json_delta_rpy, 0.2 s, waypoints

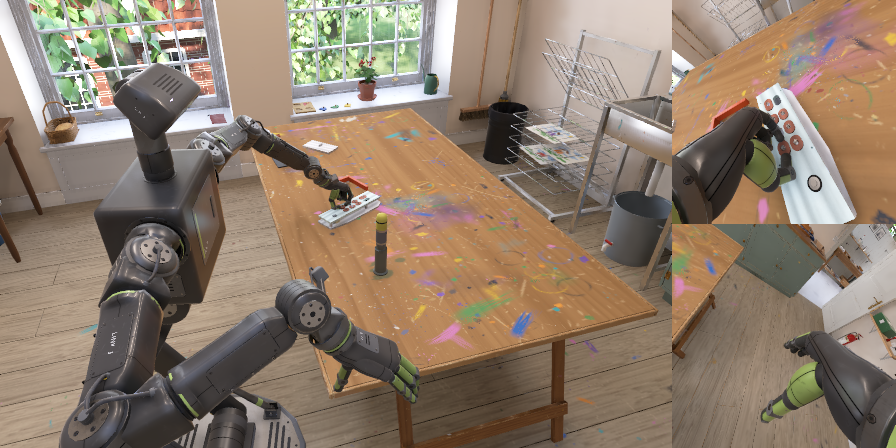R 444 -376 321, 0 0 -100, 100 0 0, 96, tips 15 -12 123, 21 106 124, 4 106 125, -13 107 122, -28 104 102. L 405 670 31, 8 -12 -99, -76 -65 2, 11, tips 17 -29 107, 18 -64 108, 7 -46 62, -10 -43 56, -22 -42 51. Base. Camera 397 -891 980, -1 84 -55, 100 -1 -3

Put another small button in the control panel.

{"right": {"position": {"x": 0.0, "y": 0.2, "z": 0.1}, "rotation": {"roll": 0.1, "pitch": 0.0, "yaw": 0.0}}, "left": {"position": {"x": -0.2, "y": 0.4, "z": -2.3}, "grip": 0.00, "thumb": {"thumb_x": 0.0, "thumb_y": -3.0, "thumb_z": -1.5}, "index": {"index_x": 0.5, "index_y": 3.5, "index_z": -1.5}, "middle": {"middle_x": 0.0, "middle_y": 0.0, "middle_z": -0.1}, "ring": {"ring_x": -0.1, "ring_y": -0.1, "ring_z": -0.2}, "little": {"little_x": 0.4, "little_y": 0.3, "little_z": 0.5}}, "base": {"forward": 0.1, "left": -0.1, "turn_left": 0.0}}
